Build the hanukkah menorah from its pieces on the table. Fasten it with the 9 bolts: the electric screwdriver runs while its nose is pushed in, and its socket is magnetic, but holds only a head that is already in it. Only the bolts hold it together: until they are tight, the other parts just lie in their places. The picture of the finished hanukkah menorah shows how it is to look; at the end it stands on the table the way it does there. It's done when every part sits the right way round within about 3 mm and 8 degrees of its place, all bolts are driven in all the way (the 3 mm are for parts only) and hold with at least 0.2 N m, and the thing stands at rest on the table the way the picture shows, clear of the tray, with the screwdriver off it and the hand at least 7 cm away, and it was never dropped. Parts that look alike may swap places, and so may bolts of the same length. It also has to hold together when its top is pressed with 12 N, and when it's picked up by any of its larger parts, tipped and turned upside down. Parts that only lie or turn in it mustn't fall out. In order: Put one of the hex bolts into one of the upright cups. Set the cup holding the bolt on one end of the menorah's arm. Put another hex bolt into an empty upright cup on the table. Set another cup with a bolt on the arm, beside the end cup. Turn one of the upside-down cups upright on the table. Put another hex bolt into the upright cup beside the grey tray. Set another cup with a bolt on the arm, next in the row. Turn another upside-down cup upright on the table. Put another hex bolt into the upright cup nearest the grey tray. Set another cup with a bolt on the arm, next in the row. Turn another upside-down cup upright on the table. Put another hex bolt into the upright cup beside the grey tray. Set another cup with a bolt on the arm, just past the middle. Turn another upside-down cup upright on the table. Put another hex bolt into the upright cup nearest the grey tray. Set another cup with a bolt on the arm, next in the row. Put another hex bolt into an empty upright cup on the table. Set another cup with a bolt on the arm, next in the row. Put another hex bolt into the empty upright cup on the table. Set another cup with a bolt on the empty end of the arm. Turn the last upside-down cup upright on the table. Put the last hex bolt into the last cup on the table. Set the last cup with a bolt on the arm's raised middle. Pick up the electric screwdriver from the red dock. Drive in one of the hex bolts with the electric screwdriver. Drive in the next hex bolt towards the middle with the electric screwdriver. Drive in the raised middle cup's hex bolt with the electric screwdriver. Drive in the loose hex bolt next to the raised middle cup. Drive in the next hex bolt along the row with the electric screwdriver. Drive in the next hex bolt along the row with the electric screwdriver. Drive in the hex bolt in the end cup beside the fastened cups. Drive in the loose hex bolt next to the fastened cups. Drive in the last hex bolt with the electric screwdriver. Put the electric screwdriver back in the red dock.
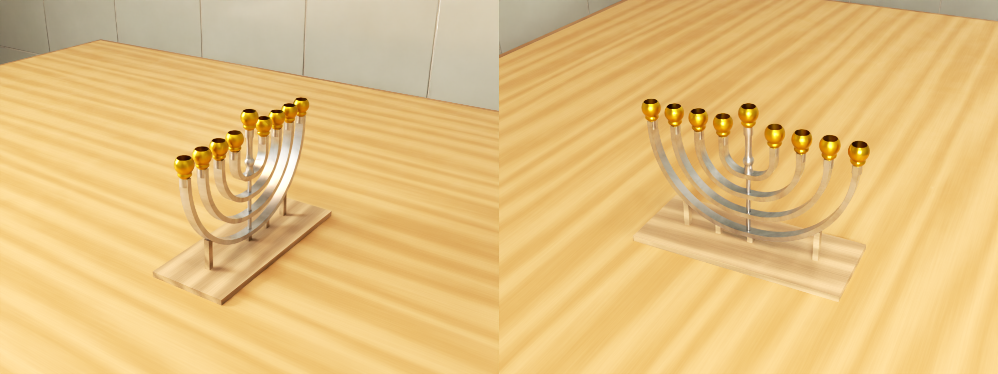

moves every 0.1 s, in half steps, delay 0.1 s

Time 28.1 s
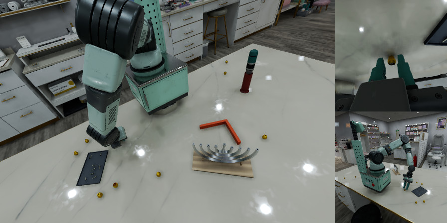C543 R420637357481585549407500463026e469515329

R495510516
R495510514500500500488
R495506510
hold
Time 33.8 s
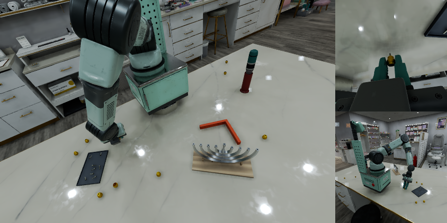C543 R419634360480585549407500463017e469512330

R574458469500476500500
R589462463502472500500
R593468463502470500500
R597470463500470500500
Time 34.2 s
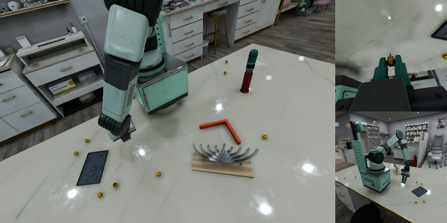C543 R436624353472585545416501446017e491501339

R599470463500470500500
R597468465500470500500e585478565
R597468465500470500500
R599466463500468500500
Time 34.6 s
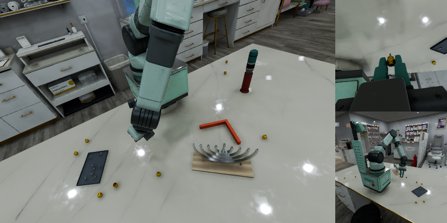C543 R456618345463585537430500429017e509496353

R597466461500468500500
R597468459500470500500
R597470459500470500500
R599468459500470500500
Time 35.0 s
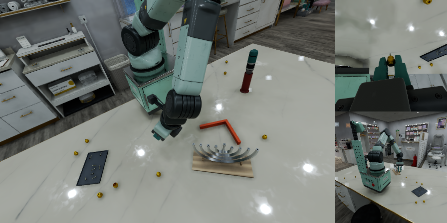C543 R474611338456585529446500416017e517493363

R597468461500470500500
R595468461500470500500e528502534
R587474464500472498500
R572482469500476500500
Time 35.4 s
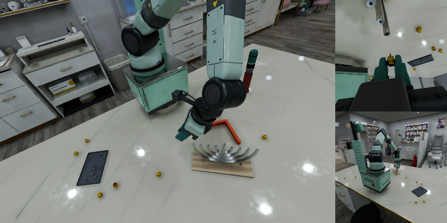C543 R495605329450585518465500406017e524492371

R548494479500484500500
R533502488500490500500
R514506495
hold
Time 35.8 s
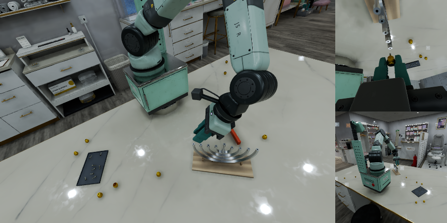C543 R507602324449585512478500402017e527494374

R500502500
hold
hold
hold
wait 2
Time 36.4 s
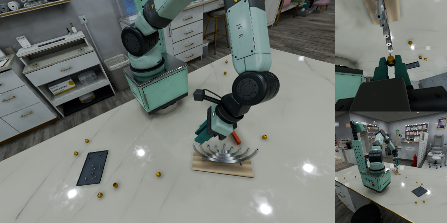C543 R507603324449585511478500402017e527494373

hold
R498500502
R490502503
R482504505
R476508504
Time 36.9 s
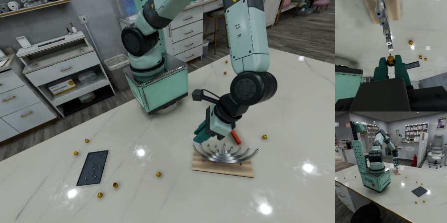C543 R506603325449585511478500402017e527494374

R478514504
R484518503
R494520502
R498518500
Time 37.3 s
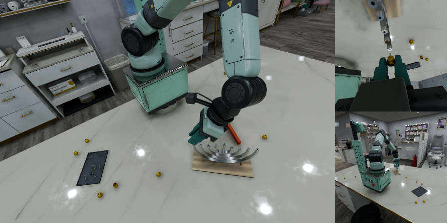C543 R502606325449585511478500402017e526494372

R502514500
R504508500
R502504498
R500502498
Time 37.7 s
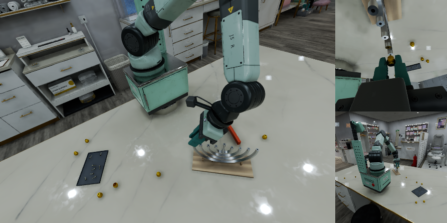C543 R502609326449585511478500402017e527496371

R496502498
R496502502
R498500504
R502500504
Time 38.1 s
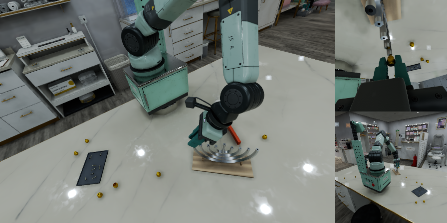C543 R502609325449585511478500402017e527497371

R504500502
R504500500
R502500496
R498500496
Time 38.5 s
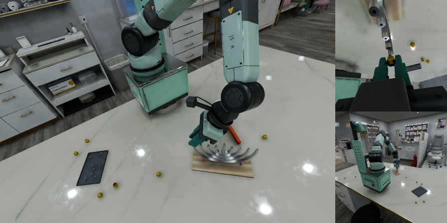C543 R502609326449585511478500402017e527497371

R496502498
R498502500
R500502502
hold
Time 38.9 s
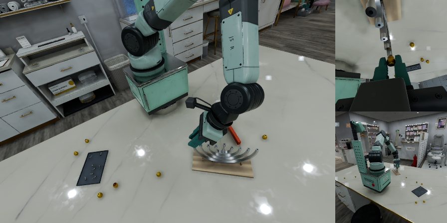C543 R502610325449585511478500402017e527497371

R500502502500498500514
hold
R500500500
hold
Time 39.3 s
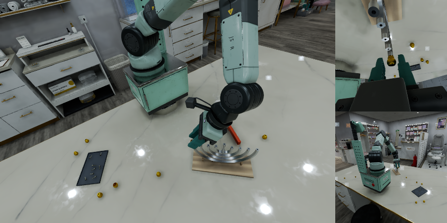C543 R502610326449585511479500402031e527497371

hold
hold
hold
hold
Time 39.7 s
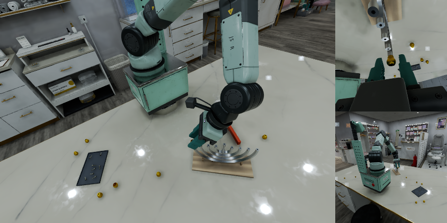C543 R502610326449585511479500402031e527497371

hold
hold
hold
hold
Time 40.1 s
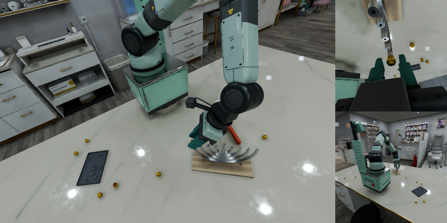C543 R502610326449585511479500402031e527497371

hold
hold
hold
hold
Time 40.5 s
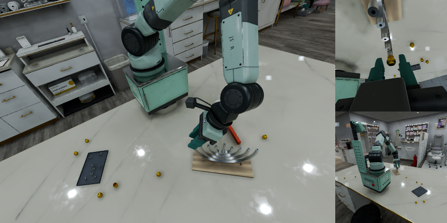C543 R502610326449585511479500402031e527497371

hold
hold
hold
hold
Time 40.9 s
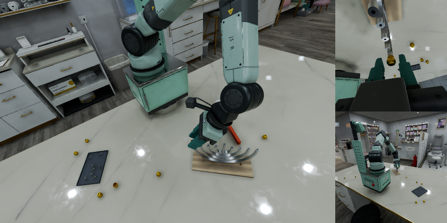C543 R502610326449585511479500402031e527497371

hold
hold
hold
hold
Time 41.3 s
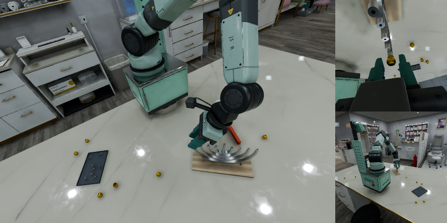C543 R502610326449585511479500402031e527497371

hold
hold
hold
hold
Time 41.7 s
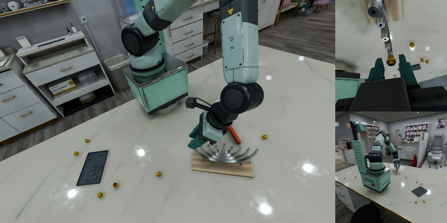C543 R502610326449585511479500402031e527497371

hold
hold
hold
hold
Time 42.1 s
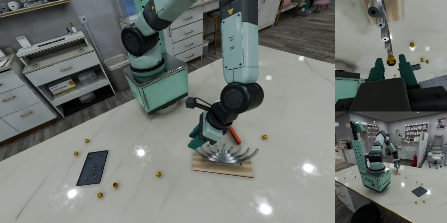C543 R502610326449585511479500402031e527497371

hold
hold
hold
hold
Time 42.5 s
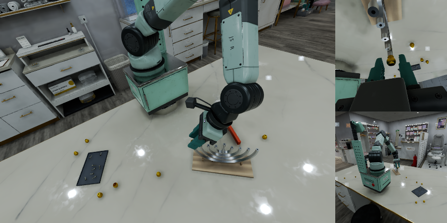C543 R502610326449585511479500402031e527497371

hold
hold
hold
hold
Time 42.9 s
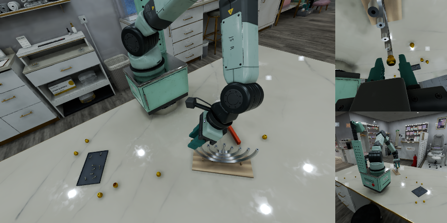C543 R502610326449585511479500402031e527497371

hold
hold
hold
hold
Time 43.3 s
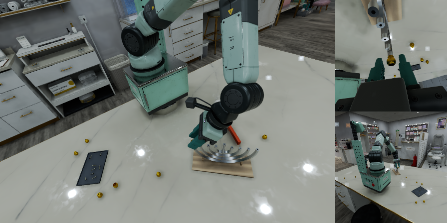C543 R502610326449585511479500402031e527497371

hold
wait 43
R502496500
R506486500
R506470498500500498500
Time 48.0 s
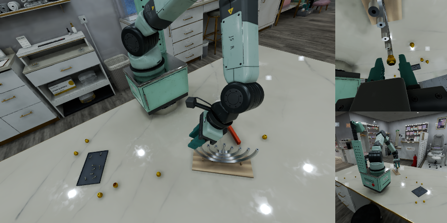C543 R502609326449585511479500402031e527497371

R494448498498500494500
R474442498499500488500
R442466500496498478500
R413502504494496467480
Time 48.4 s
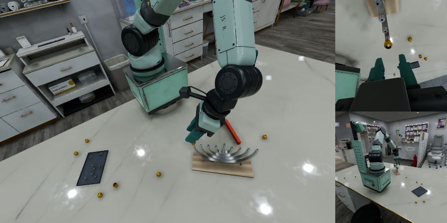C543 R499600325454588510479500402031e521488373

R401522505495494465500
R404526503494494467500
R404528503494494473500
R402528503496496478500
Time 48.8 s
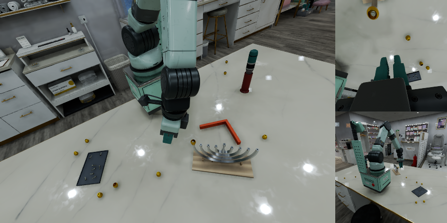C543 R479604326476597505483501401011e502478367

R402530503497496482500
R398532502497494484500
R400532501497494486500
R398532500499496488500
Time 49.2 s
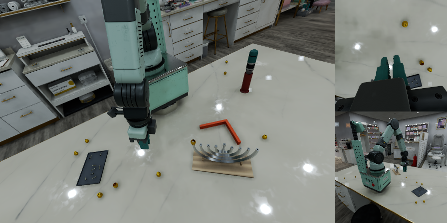C543 R458611327489599502488500401011e478477357

R398530500499496488500
R392530502499494488500
R396532502499494490500
R396534500499496490500
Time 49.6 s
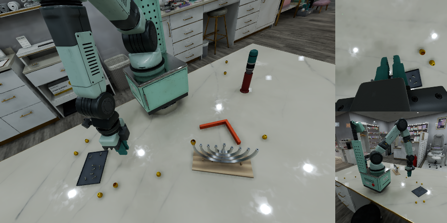C543 R436617327498600501492501400011e451481352

R396532502499496490500e391536508
R395530504499494492500
R399530505498494494500
R403530505498496494500
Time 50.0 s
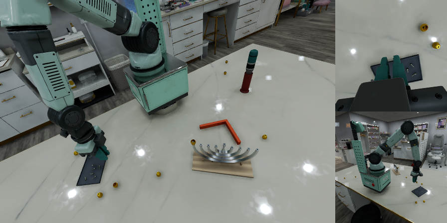C543 R414624327505600500496500400011e427488353

R418530502500496494500
R438528501
R462526501500498498500
R482520501
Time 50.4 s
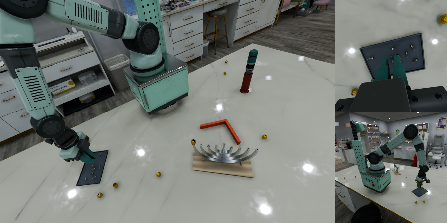C543 R398631328509600501498501400011e411498357

R494512500
R498504500
hold
hold
hold
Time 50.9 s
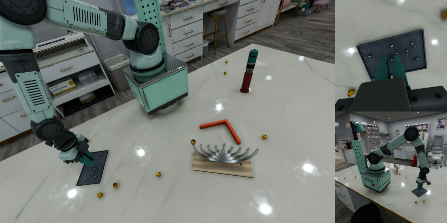C543 R397632328509600500498501400011e410499357

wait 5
R500500500498500496500
R500502500499500488500
R500504500500500478500
R500506500498500470500
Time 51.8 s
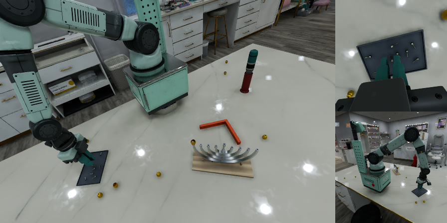C543 R397633328515599500499500400011e407500358

R500506500499500464500
R500506502499500460500
R500506500499498460500
R500508500499500460500
